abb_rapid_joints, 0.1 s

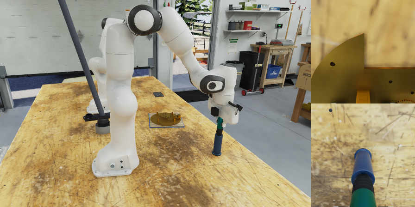R joints 1 2 -10 142 0 36 -8, 531 -432 179, 1 0 -100, -1 -100 0, 30. L joints -40 23 -21 153 57 9 -194, 167 715 18, 0 0 -100, -98 -21 0, 34. Camera -75 -1236 654, 29 88 -37, 95 -32 0
T_ROB_R: MoveAbsJ [1.0,2.1,-9.6,141.7,0.1,36.1,-8.5], vmax, fine, tool0;
T_ROB_R: g_MoveTo 29.7;
T_ROB_L: MoveAbsJ [-39.9,22.7,-21.2,153.2,56.8,9.5,-193.9], vmax, fine, tool0;
T_ROB_L: g_MoveTo 34.1;

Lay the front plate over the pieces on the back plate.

T_ROB_R: MoveAbsJ [1.0,2.1,-9.5,141.6,0.7,36.3,-8.9], vmax, fine, tool0;
T_ROB_R: g_MoveTo 0.9;
T_ROB_L: MoveAbsJ [-39.3,22.9,-21.4,153.4,56.5,8.8,-193.3], vmax, fine, tool0;
T_ROB_L: g_MoveTo 0.1;
